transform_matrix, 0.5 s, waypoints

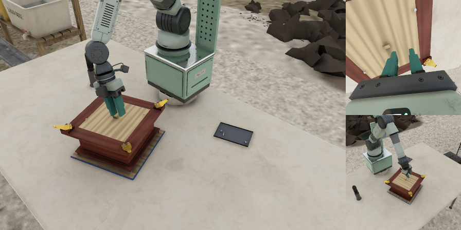R 432 94 954, 2 32 -95, -27 92 30, 30. Camera 862 762 1583, -56 -52 -64, -68 73 0
matrix: -0.964 -0.266 0.023 0.432 -0.246 0.917 0.315 0.094 -0.105 0.298 -0.949 0.954; gripper: 0.030

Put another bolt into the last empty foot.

matrix: -0.960 0.087 -0.268 0.295 -0.023 0.923 0.383 0.228 0.280 0.374 -0.884 0.941
